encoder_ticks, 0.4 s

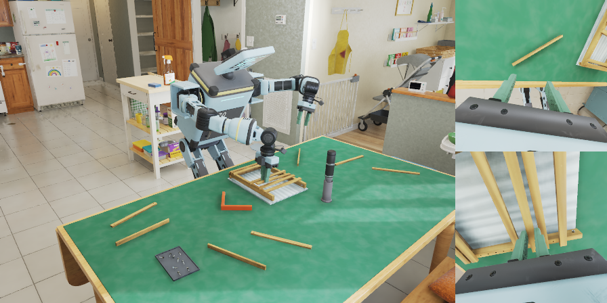R joints 118 21 -98 57 -91 84 129, 656 -211 65, 0 -8 -100, 100 -6 0, 15. L joints 121 74 -84 118 -74 81 42, 440 304 182, 5 -33 -94, -4 -94 33, 60. Torso joints 365. Base. Camera 1703 -1288 804, -72 59 -37, 63 77 0
3386,2292,933,2697,1014,3005,3519,15,3428,2894,1097,3394,1203,2966,2527,60,365,0,0,2048

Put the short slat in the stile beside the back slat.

3383,2285,933,2683,1014,3005,3507,0,3428,2894,1097,3394,1203,2966,2527,60,365,0,0,2048
